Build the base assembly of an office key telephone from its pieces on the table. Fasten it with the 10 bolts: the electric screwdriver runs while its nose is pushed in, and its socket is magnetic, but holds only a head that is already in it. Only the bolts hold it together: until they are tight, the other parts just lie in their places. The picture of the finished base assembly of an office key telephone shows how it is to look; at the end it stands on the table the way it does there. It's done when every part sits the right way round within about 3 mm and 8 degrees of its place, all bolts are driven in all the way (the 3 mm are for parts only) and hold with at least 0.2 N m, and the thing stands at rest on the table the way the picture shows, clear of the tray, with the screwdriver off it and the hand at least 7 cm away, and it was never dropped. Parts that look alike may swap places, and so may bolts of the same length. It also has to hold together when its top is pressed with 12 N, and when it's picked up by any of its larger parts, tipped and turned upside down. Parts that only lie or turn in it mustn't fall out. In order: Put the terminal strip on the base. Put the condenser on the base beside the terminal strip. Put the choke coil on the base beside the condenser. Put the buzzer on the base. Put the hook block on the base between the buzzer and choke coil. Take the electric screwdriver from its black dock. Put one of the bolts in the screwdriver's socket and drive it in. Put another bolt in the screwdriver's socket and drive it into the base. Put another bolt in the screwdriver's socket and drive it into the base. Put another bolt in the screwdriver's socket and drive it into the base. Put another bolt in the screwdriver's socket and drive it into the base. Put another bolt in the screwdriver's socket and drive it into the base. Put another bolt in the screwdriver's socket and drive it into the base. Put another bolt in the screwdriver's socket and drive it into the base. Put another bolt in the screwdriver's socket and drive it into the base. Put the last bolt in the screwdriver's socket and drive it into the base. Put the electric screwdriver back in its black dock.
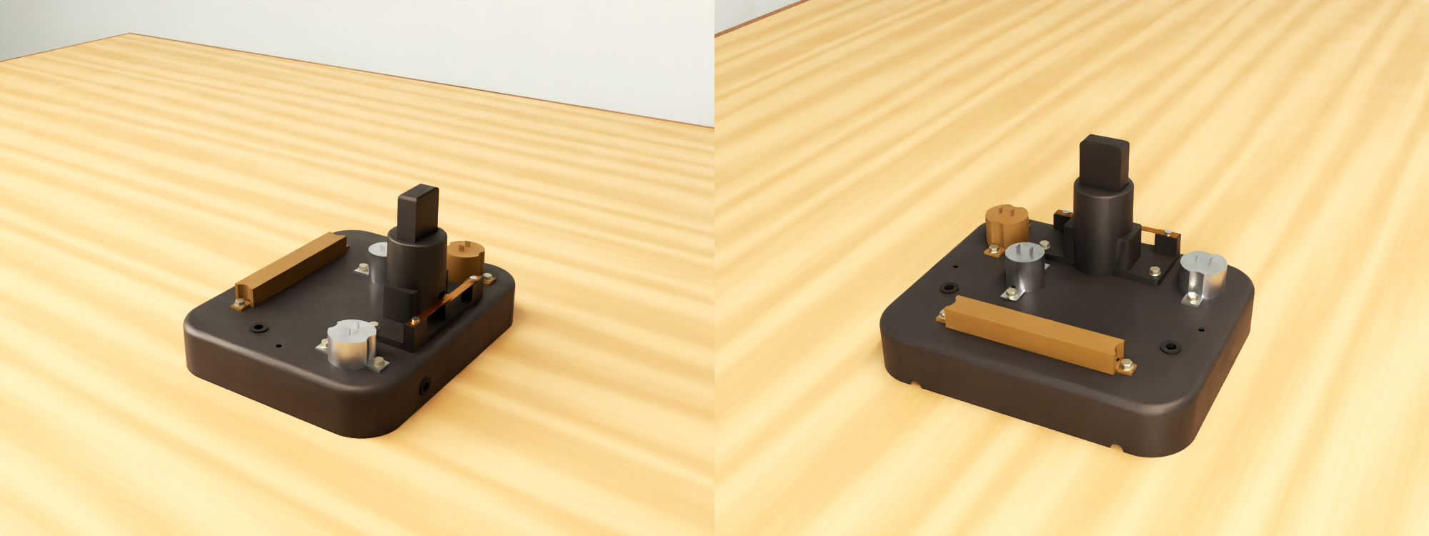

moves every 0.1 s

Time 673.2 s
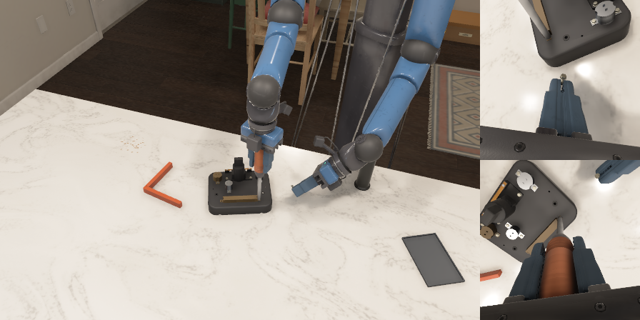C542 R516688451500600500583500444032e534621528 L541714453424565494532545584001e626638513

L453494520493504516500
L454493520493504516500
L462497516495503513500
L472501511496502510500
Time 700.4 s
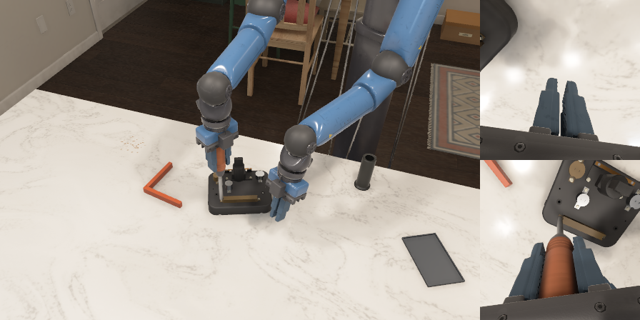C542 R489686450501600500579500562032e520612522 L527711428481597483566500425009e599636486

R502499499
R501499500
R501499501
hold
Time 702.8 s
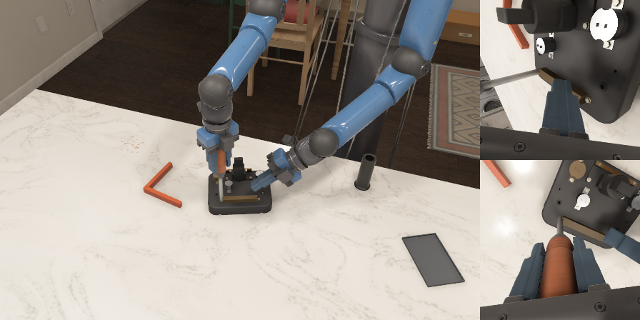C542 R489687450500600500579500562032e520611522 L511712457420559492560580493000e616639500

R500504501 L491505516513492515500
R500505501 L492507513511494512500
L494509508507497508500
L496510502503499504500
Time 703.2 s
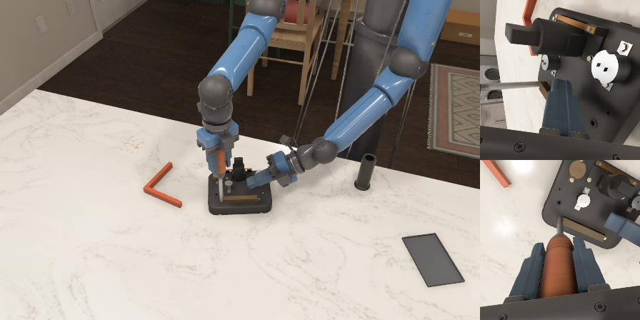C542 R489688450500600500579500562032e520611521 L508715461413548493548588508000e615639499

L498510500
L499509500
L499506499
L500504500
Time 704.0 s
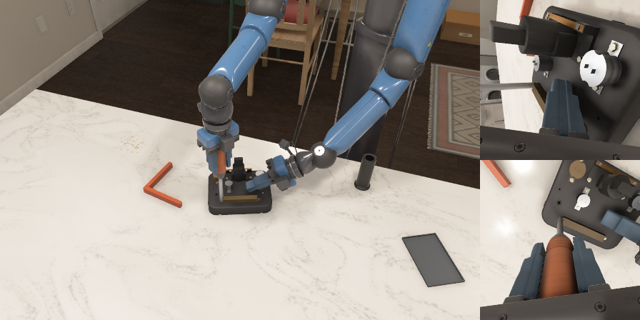C542 R489688450500600500579500562032e520611522 L508718461412547493546588509000e611639497

hold
hold
R500504501
hold
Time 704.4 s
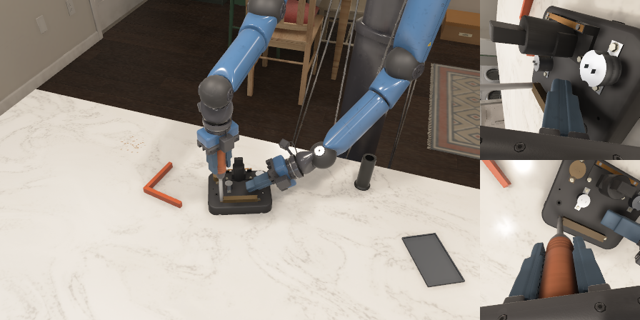C542 R489688450500600500579500562032e520611522 L508718461412547493546588509000e611639497

hold
hold
R501504501
hold
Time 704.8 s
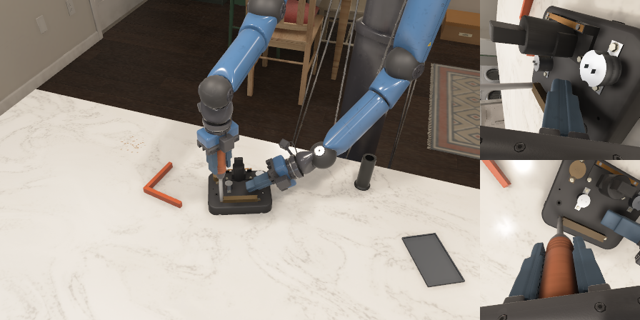C542 R489688450500600500579500562032e520611522 L508718461412547493546588509000e611639497

R501505501
hold
hold
hold
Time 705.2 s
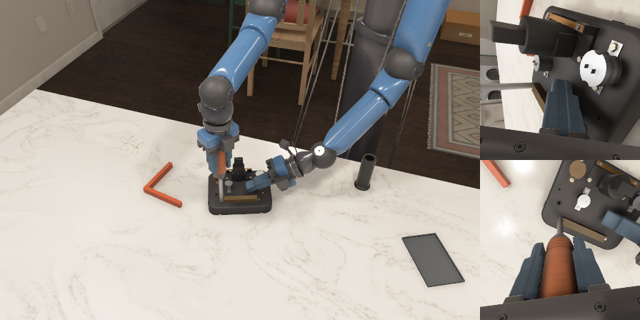C542 R489688450500600500579500562032e520611522 L508718461412547493546588509000e611639497

R501504501
hold
hold
hold
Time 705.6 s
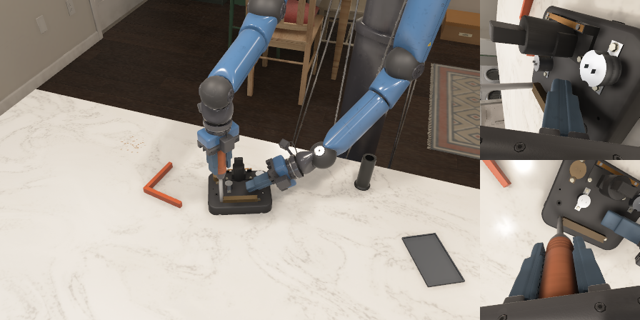C542 R489688450500600500578500563032e520611522 L508718461412547493546588509000e611639497

hold
hold
hold
hold
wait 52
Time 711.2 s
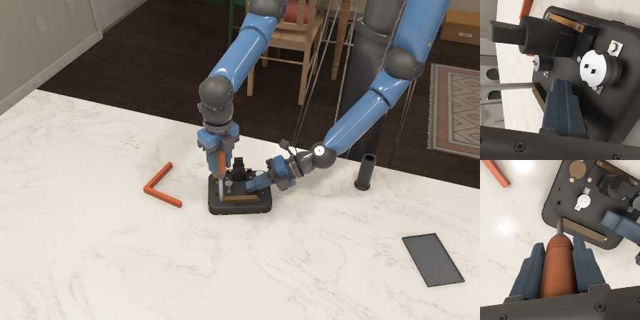C542 R489688450500600500579500562032e520611522 L508718461412547493546588509000e611639497

hold
hold
hold
hold
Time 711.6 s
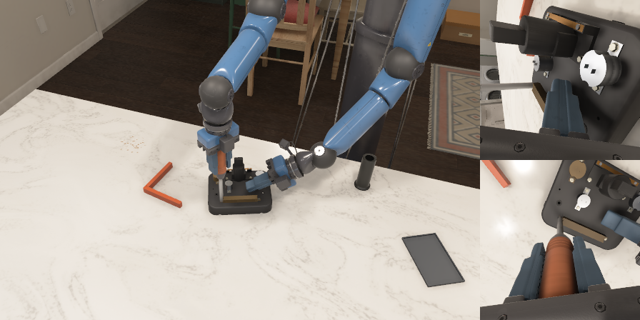C542 R489688450500600500579500562032e520611522 L508718461412547493546588509000e611639497

hold
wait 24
R501503502
R501500501
R501498501
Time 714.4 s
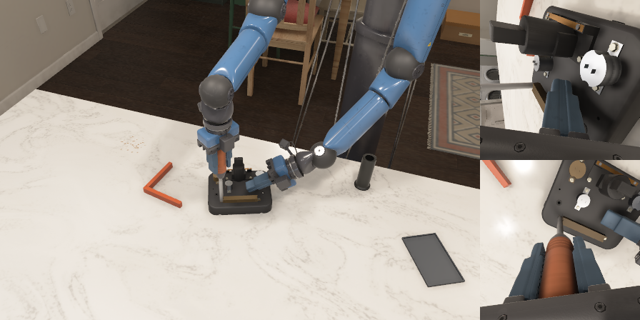C542 R489688450500600499579501562032e520612522 L508718461412547493546588509000e611639497

R501496502
R501492502
R501488501
R501489500 L500501500
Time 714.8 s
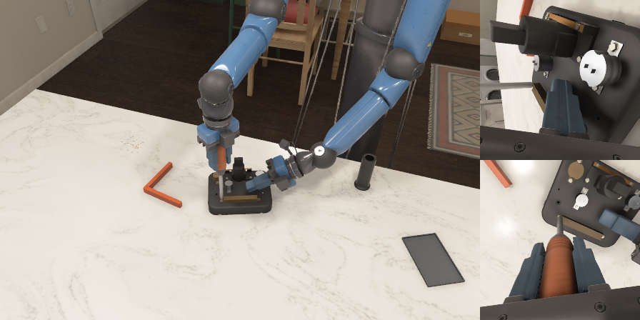C542 R490685451500600500579500562032e521613523 L508718461412547493546588509000e611639497

R502491499 L500499499
R505489498 L500495500
R512486498 L502490501
R522483498500498500500 L506486505
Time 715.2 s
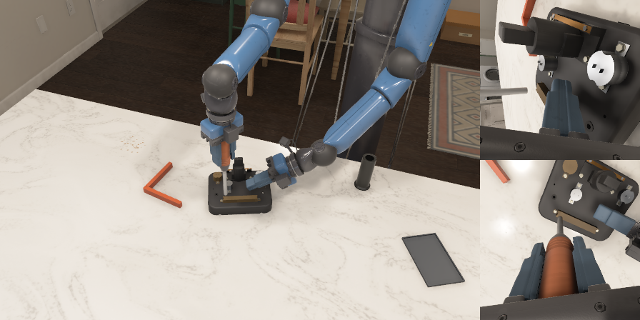C542 R493680450501600500578500562032e523614524 L508715461412547493547588509000e613639498

R532482497500497500500 L511483510
R540483495500497500500 L516482515
R544485495500497500500 L520484518
R545485494500497500500 L519487517
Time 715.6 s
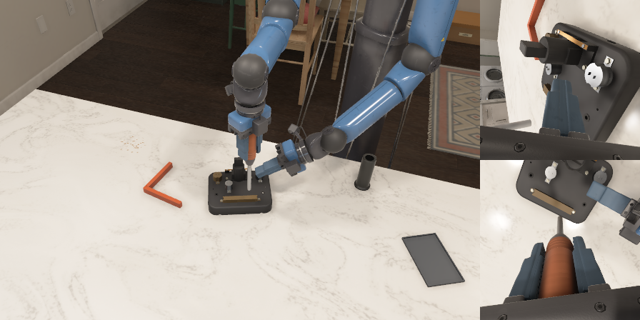C542 R511673448500600500575500566032e530617525 L516709468412548493547588509000e625639505

R544485493500497500500 L514491513
R543486492500497500500 L508494508
R542486493500497499500 L503497504
R542484493501497499500
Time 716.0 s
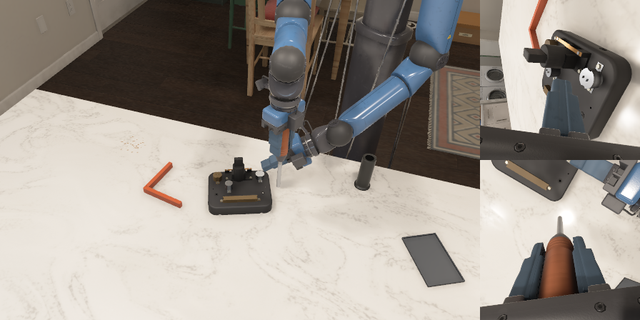C542 R530667444500600500572500569032e538618523 L519706471412547493547588509000e631638508

R543484493500497500500
R543485494500497500500
R540487494500497500500
R532490495
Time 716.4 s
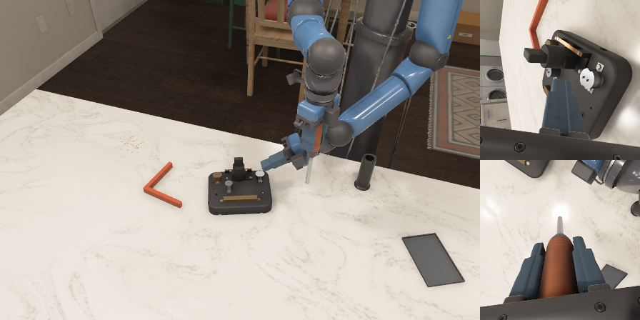C542 R548661441500600500569500572032e546615520 L519706471412547493547588509000e631638508

R521493498500499500500
R511495499
R504498499500499499500
hold
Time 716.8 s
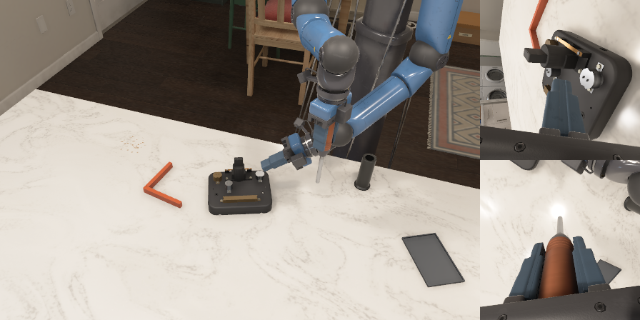C542 R552660441500600500568499573032e549614519 L519706471412547493547588509000e631638508

hold
hold
hold
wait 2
L500500500 B497496507
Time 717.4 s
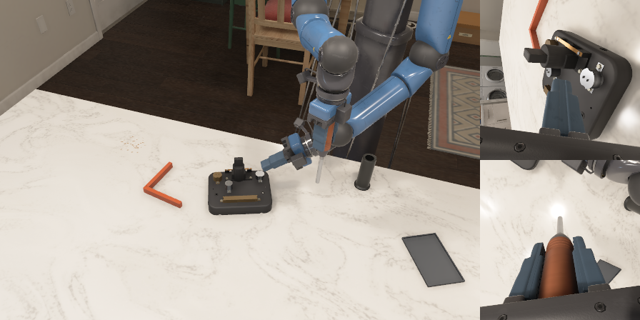C542 R552660440501600500568499573032e549614519 L519706471412547493547588509000e631638508

B490489521
R501498502 B483481537
R502496505499500501500 B477474551
B472468561
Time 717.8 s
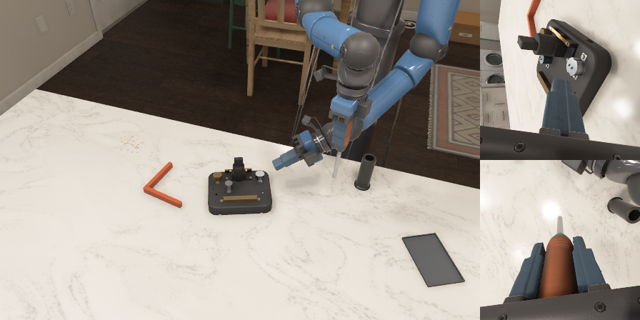C542 R567660447500600501558500581032e553614524 L530707473414547482545588515000e635638521

B469464566
B469463568
L498500500500499500500 B471465566
B474469559
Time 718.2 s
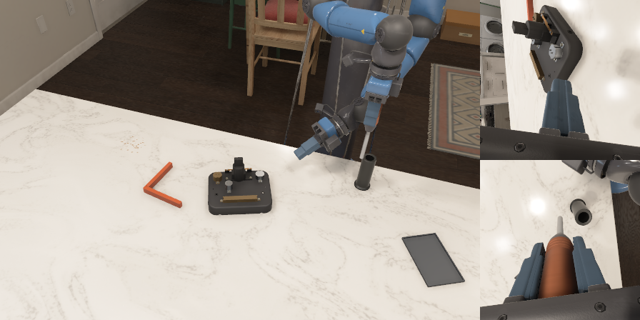C542 R586659463500600500543500590032e559614537 L544706482418547466542588523000e640638550

B479475549
B485482536
B492491519
L501501498
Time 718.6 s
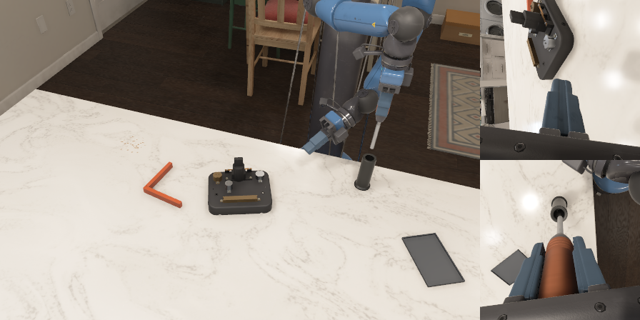C542 R595659474500600500533500595032e560614543 L552706487423547457539588527000e640638566

hold
hold
hold
hold
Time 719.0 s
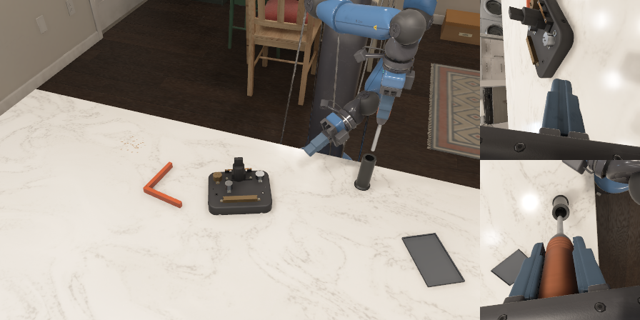C542 R595660472500600500533500594032e560614543 L552707486423547457539588528000e640638566

hold
hold
hold
hold
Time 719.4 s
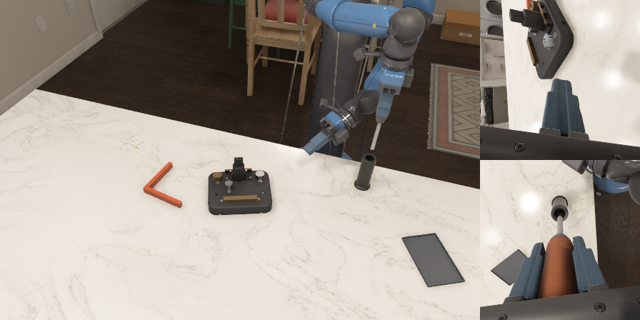C542 R595660473500600500533500594032e560614543 L552706487423547457539588527000e640638566

hold
hold
hold
hold
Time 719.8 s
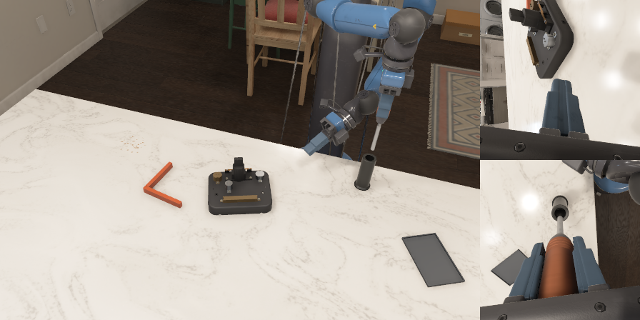C542 R595660473500600500533500594032e560614543 L552706487423547457539588527000e640638566

hold
hold
hold
hold
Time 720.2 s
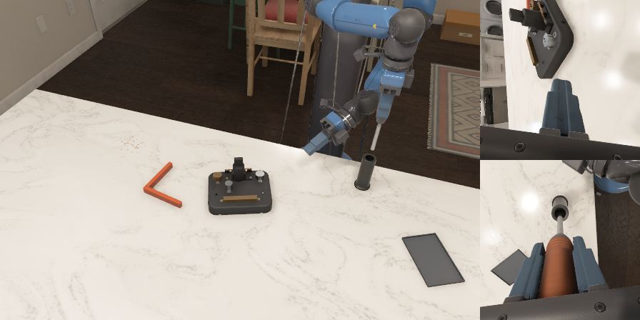C542 R595660473500600500533500594032e560614543 L552706487423547457539588527000e640638566

hold
hold
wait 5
R500500501
R500502501
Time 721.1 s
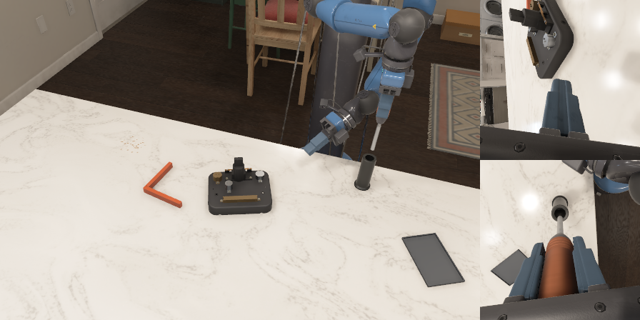C542 R595660473500600500533500594032e560614543 L552706487423547457539588527000e640638566

R500505501
R500507500
R499510500
R499512500
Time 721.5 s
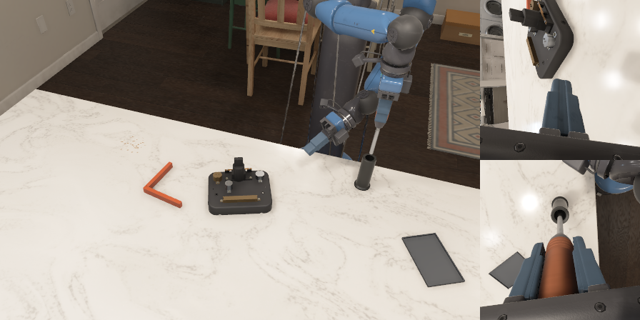C542 R595664473500600500533500594032e560615544 L552706487423547457539588527000e640638566

R499513501
R499514501
R499518502
R500521502
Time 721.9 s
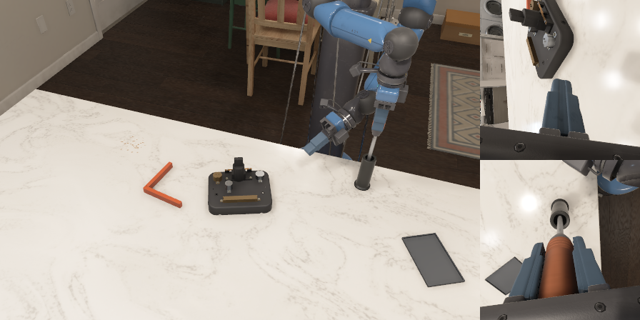C542 R595672473500600500533500594032e560616545 L552706487423547457539588527000e640638566

R500524502
R500525501
R500525500
R500524499
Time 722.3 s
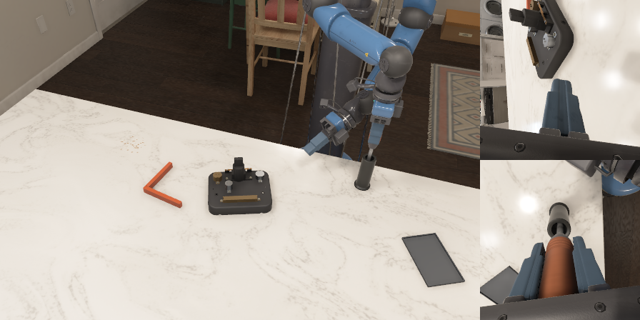C542 R595682473500600500533500594032e560616544 L552706487423547457539588527000e640638566

R500522499
R500519500
R500514500
R500511500
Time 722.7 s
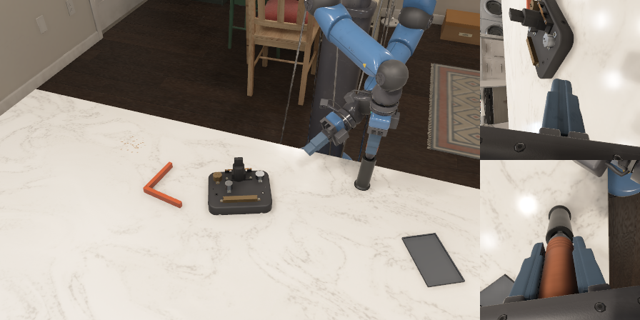C542 R595691473500600500533500594032e561614543 L552706487423547457539588527000e640638566

R500508500
R501505501
R501503500
hold
